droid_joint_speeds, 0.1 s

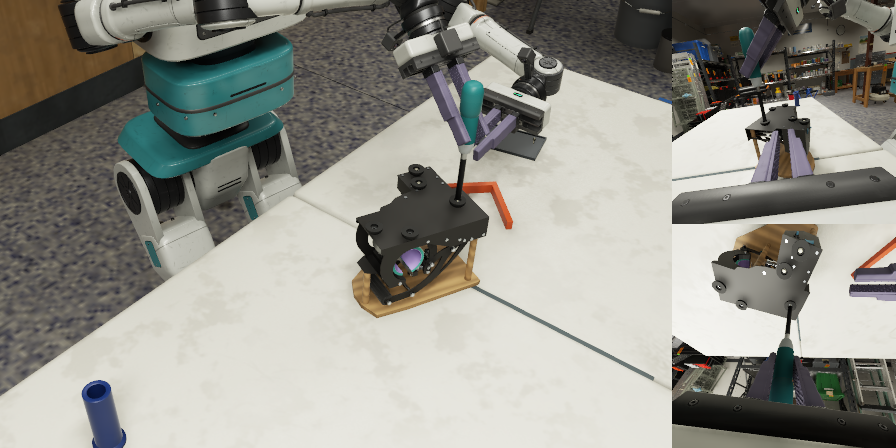R joints 112 -12 -100 70 -110 81 -90, 585 118 298, 70 -6 -71, 9 100 0, 29. L joints 34 58 -38 76 146 -73 87, 502 233 176, 17 -97 -17, -98 -17 1, 16. Torso joints 331. Base. Camera 1258 -737 971, -59 51 -63, 64 77 2

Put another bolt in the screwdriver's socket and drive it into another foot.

[-0.02, 0.00, -0.02, 0.00, -0.01, -0.02, 0.02, 1.00, 0.00, 0.32, -0.09, 0.21, -0.17, 0.08, 0.34, 0.93, 0.000, 0.000, 0.000, 0.00]
